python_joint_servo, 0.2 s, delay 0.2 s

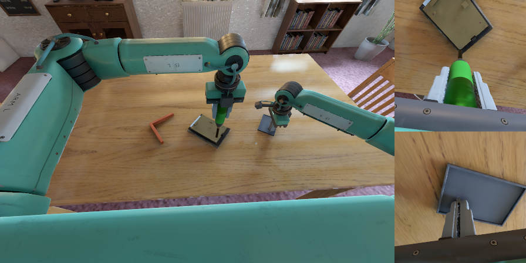R joints 58 61 -71 104 -111 89 -44, 544 -386 16, -1 -11 -99, 100 -8 0, 2. L joints 94 5 -89 97 -86 91 -88, 480 -107 201, 0 0 -100, 0 -100 0, 35. Torso joints 573. Base. Head -3 54. Camera 128 -6 594, 58 -3 -81, -5 -100 0
right.servo_j([1.013, 1.060, -1.239, 1.813, -1.943, 1.550, -0.763])
right.gripper.move(0.002)
left.servo_j([1.641, 0.091, -1.545, 1.699, -1.505, 1.591, -1.528])
left.gripper.move(0.035)
torso.move(0.573)
base.move(0.000, 0.000, 0.000)
head.move(-0.054, 0.944)

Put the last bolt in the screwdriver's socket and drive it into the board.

right.servo_j([1.034, 1.070, -1.218, 1.827, -1.907, 1.572, -0.768])
right.gripper.move(0.000)
left.servo_j([1.643, 0.091, -1.543, 1.699, -1.504, 1.592, -1.528])
left.gripper.move(0.000)
